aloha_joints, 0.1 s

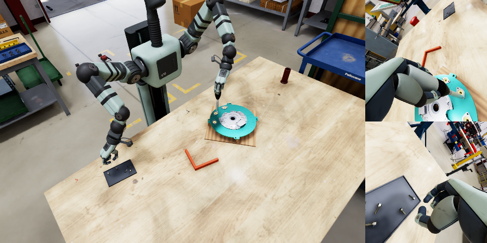R joints 158 51 -11 115 65 11 37, 336 -551 72, 0 0 -100, -2 -100 0, 3, tips 14 28 90, 15 51 92, 5 36 62, -9 34 56. L joints 157 20 14 117 -13 -26 -54, 445 88 209, -3 -5 -100, -43 90 -3, 27, tips 12 -19 104, 19 -59 106, 5 -58 105, -8 -36 47. Torso joints 630. Base. Camera 1077 -656 983, -55 42 -72, 66 75 -7
[2.745, 0.345, 0.252, 2.039, -0.228, -0.454, -0.939, 0.33, 0.012, -0.019, 0.104, 0.019, -0.059, 0.106, 0.005, -0.058, 0.105, -0.008, -0.036, 0.047, 2.754, 0.894, -0.186, 2.000, 1.127, 0.191, 0.645, 0.04, 0.014, 0.028, 0.090, 0.015, 0.051, 0.092, 0.005, 0.036, 0.062, -0.009, 0.034, 0.056, 0.630, 0.000, 0.000, 0.000]

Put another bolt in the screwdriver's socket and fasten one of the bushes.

[2.738, 0.344, 0.251, 2.043, -0.230, -0.445, -0.942, 0.15, 0.016, -0.049, 0.093, 0.017, -0.041, 0.100, 0.005, -0.045, 0.100, -0.008, -0.036, 0.047, 2.754, 0.895, -0.186, 2.000, 1.127, 0.192, 0.645, 0.04, 0.014, 0.028, 0.090, 0.014, 0.051, 0.092, 0.005, 0.036, 0.063, -0.009, 0.034, 0.056, 0.630, 0.000, 0.000, 0.000]
